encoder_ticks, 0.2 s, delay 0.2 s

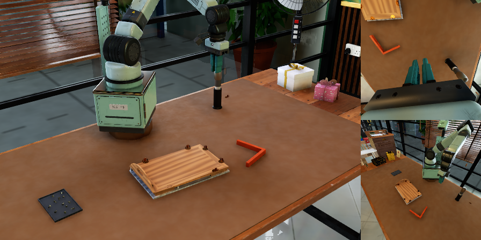R joints -70 44 -82 121 -130 -63 95, 377 33 291, 0 -1 -100, -72 70 0, 13. Camera 485 -1601 875, -14 88 -45, 99 15 -2
1257,2552,1111,3426,573,1330,3134,13

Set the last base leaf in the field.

1114,2582,1111,3394,600,1298,3267,13
